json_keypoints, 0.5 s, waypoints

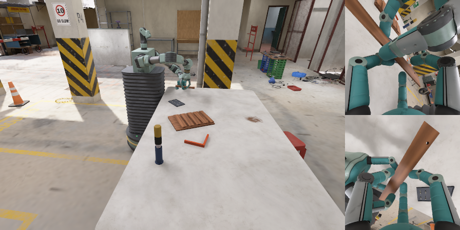R 467 -128 107, -8 12 -99, 1 -99 -12, 32, tips 0 -27 147, 18 13 145, -18 13 146. L 418 -134 95, 0 -100 -10, 0 -10 100, 36, tips 0 26 133, 22 -13 133, -22 -13 133. Base. Camera 584 -1882 702, -12 88 -47, 99 14 0
{"right": {"points": [476.7, -141.6, 225.4, 466.6, -101.8, 109.7, 467.3, -153.3, 103.6], "thumb": [0.0, -27.2, 147.1], "index": [17.6, 13.1, 145.2], "middle": [-18.1, 13.3, 145.6]}, "left": {"points": [417.5, -14.8, 106.7, 417.7, -137.0, 122.5, 417.7, -131.4, 67.1], "thumb": [0.0, 26.0, 132.9], "index": [21.9, -13.4, 132.9], "middle": [-22.4, -13.0, 133.1]}, "base": [0.0, 0.0, 0.000]}

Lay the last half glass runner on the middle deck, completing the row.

{"right": {"points": [475.8, -141.8, 225.5, 467.0, -109.2, 108.9, 467.0, -145.9, 104.5], "thumb": [0.0, -20.7, 145.3], "index": [16.0, 9.3, 144.7], "middle": [-17.0, 8.4, 144.5]}, "left": {"points": [416.8, -4.4, 108.8, 417.3, -126.7, 123.7, 417.4, -120.8, 68.2], "thumb": [0.0, 25.9, 132.9], "index": [22.1, -13.4, 132.9], "middle": [-22.5, -13.1, 133.1]}, "base": [0.1, 0.3, 0.000]}
